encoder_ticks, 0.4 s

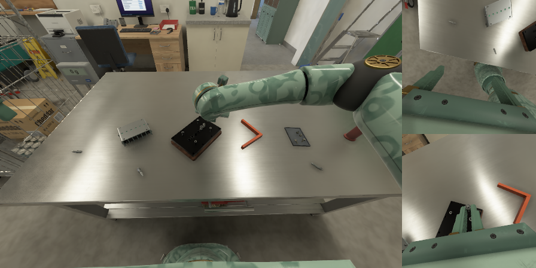R joints 108 16 -107 101 80 -101 137, 602 -65 155, 67 -17 -73, -24 -97 0, 11. L joints 20 129 3 112 163 -104 52, 377 409 352, 0 0 -100, 0 -100 0, 110. Torso joints 243. Base. Head -1 50. Camera 185 -1 512, 64 -1 -77, -2 -100 0
3275,2234,835,3196,2964,902,3610,11,2278,3516,2086,3326,3906,863,2640,110,243,0,0,2048,2034,2616

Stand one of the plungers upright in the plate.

3274,2236,835,3197,2962,905,3608,0,2274,3519,2089,3326,3907,865,2641,110,243,-12,58,2047,2034,2616
